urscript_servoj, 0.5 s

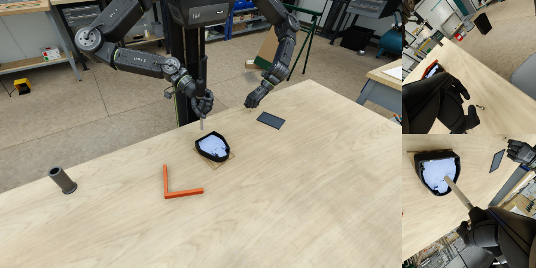R joints 14 64 -46 123 -4 -34 -40, 509 -241 211, 94 -28 -20, 17 88 -44, 0, tips 34 50 88, 16 29 61, 5 29 61, -8 26 59, -19 28 55. L joints 33 43 -71 97 80 -48 -59, 377 98 30, 0 -1 -100, 8 100 -1, 6, tips 15 -26 90, 15 -52 91, 5 -37 62, -8 -34 55, -18 -33 50. Torso joints 805. Base. Camera 947 -495 617, -63 34 -70, 49 87 -1
servoj([0.2509, 1.1105, -0.8032, 2.1548, -0.0722, -0.5875, -0.6917]) # right
rq_move(255) # right
set_thumb([0.034, 0.050, 0.088]) # right
set_index([0.016, 0.029, 0.061]) # right
set_middle([0.005, 0.029, 0.061]) # right
set_ring([-0.008, 0.026, 0.059]) # right
set_little([-0.019, 0.028, 0.055]) # right
servoj([0.5813, 0.7561, -1.2307, 1.6870, 1.4045, -0.8436, -1.0237]) # left
rq_move(237) # left
set_thumb([0.015, -0.026, 0.090]) # left
set_index([0.015, -0.052, 0.091]) # left
set_middle([0.005, -0.037, 0.062]) # left
set_ring([-0.008, -0.034, 0.055]) # left
set_little([-0.018, -0.033, 0.050]) # left
set_torso([0.805])
set_base([0.000, 0.000, 0.0000])

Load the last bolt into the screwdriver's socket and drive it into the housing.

servoj([0.2544, 1.1132, -0.8053, 2.1571, -0.0639, -0.5895, -0.6935]) # right
set_thumb([0.029, 0.061, 0.081]) # right
set_index([0.016, 0.036, 0.042]) # right
set_middle([0.005, 0.035, 0.042]) # right
set_ring([-0.008, 0.034, 0.038]) # right
set_little([-0.019, 0.033, 0.038]) # right
servoj([0.6738, 0.6514, -1.2674, 1.5280, 1.5649, -1.0969, -1.4405]) # left
set_little([-0.017, -0.033, 0.050]) # left
set_base([0.000, 0.000, -0.0001])
